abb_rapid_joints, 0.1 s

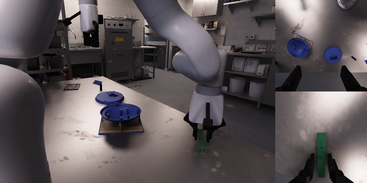R joints 35 30 -32 117 24 39 -52, 574 -294 33, 1 0 -100, -63 78 0, 33. L joints 50 -27 -15 126 -7 80 -143, 359 157 323, 0 1 -100, 0 100 1, 89. Camera 101 -587 343, 54 79 -30, 83 -56 1
T_ROB_R: MoveAbsJ [34.9,29.9,-31.9,117.3,24.5,39.3,-51.6], vmax, fine, tool0;
T_ROB_R: g_MoveTo 32.5;
T_ROB_L: MoveAbsJ [49.6,-27.3,-15.3,126.2,-7.0,80.3,-142.9], vmax, fine, tool0;
T_ROB_L: g_MoveTo 89.0;

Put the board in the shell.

T_ROB_R: MoveAbsJ [34.7,30.1,-31.6,117.4,24.7,38.9,-51.8], vmax, fine, tool0;
